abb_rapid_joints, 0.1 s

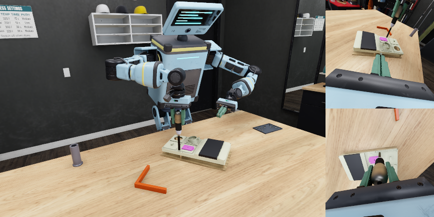R joints 108 54 -95 101 -92 84 -84, 492 -299 957, 1 0 -100, -75 -66 -1, 34. L joints 79 45 -95 115 -148 10 33, 432 9 905, 32 -87 -38, -92 -37 8, 2. Torso joints 464. Base. Camera 1203 -731 1294, -85 42 -31, 46 89 -5
T_ROB_R: MoveAbsJ [107.8,54.1,-94.8,101.2,-92.1,84.2,-84.2], vmax, fine, tool0;
T_ROB_R: g_MoveTo 34.4;
T_ROB_L: MoveAbsJ [79.1,45.0,-95.0,114.8,-147.7,10.0,33.3], vmax, fine, tool0;
T_ROB_L: g_MoveTo 1.6;
Set_torso [464.3];
Set_base [0.0,0.0,0.0];

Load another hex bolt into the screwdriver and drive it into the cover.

T_ROB_R: MoveAbsJ [107.2,53.9,-95.1,100.9,-92.2,83.7,-84.3], vmax, fine, tool0;
T_ROB_R: g_MoveTo 0.0;
T_ROB_L: MoveAbsJ [74.9,41.1,-91.9,112.2,-146.8,4.3,25.3], vmax, fine, tool0;
T_ROB_L: g_MoveTo 0.4;
Set_base [0.0,-0.1,0.0];
